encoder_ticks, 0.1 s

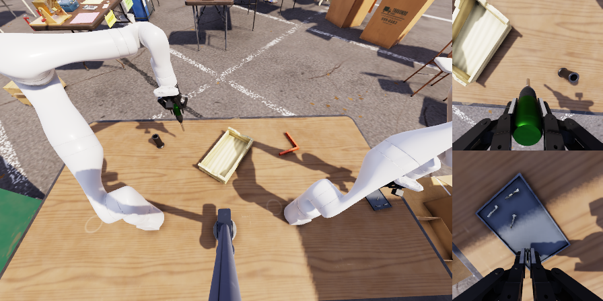R joints -62 41 20 104 -21 38 65, 176 -773 806, 0 0 -100, 49 87 0, 6. L joints -25 40 -73 85 38 83 127, 500 213 1027, 0 0 -100, -8 100 0, 32. Camera -90 -2 1573, 54 -2 -84, -3 -100 0
1338,2514,2274,3233,1808,2485,2788,6,1765,2506,1223,3014,2480,2989,3492,32

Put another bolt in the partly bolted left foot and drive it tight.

1302,2514,2217,3229,1863,2472,2932,7,1765,2505,1223,3013,2480,2990,3493,0
